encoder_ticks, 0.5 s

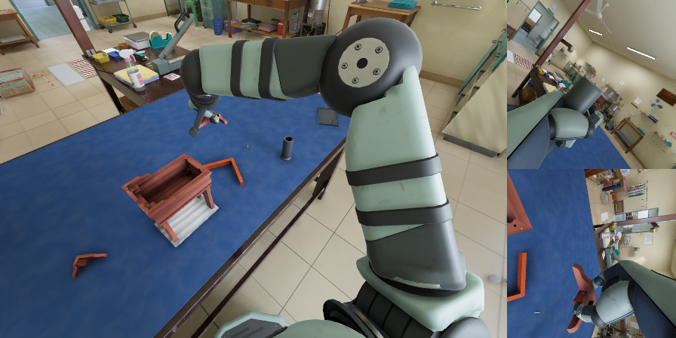R joints 140 5 42 81 47 -9 -51, 631 -108 1024, 24 -44 -86, 89 46 1, 13, tips 13 21 104, 13 56 105, 5 38 53, -8 36 46. L joints 148 61 24 80 -29 -31 34, 590 309 1213, 17 -98 5, -99 -17 -3, 0, tips 29 -55 86, 16 -31 59, 5 -30 58, -8 -27 53. Torso joints 627. Base. Head -23 48. Camera 127 -26 1358, 62 -26 -74, -38 -92 0
3639,2102,2526,2974,2585,1946,1468,13,13,21,104,13,56,105,5,38,53,-8,36,46,3737,2737,2318,2959,1714,1693,2439,0,29,-55,86,16,-31,59,5,-30,58,-8,-27,53,627,0,0,2048,1791,2594

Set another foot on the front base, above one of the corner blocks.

3638,2107,2524,2975,2582,1947,1466,0,14,38,100,15,40,101,5,38,53,-8,36,46,3739,2732,2317,2960,1718,1696,2438,0,28,-59,83,18,-38,47,5,-39,48,-9,-37,44,627,-44,94,2048,1793,2594
